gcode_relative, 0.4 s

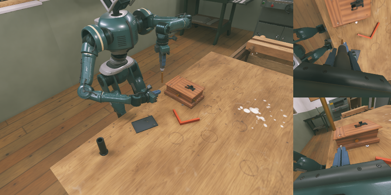R 409 -26 116, 0 96 -27, 100 -1 -4, 2. L 404 17 323, -1 0 -100, 87 -49 -1, 35. Base. Camera 1065 -764 905, -55 53 -65, 72 70 -5

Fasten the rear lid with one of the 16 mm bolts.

T1 G91 G1 X-4.2 Y12.5 Z6.9 A6.7 B-1.6 C0.5 S0.0
T2 G91 G1 X-0.4 Y-14.6 Z-9.7 A0.0 B0.0 C0.0 S0.3
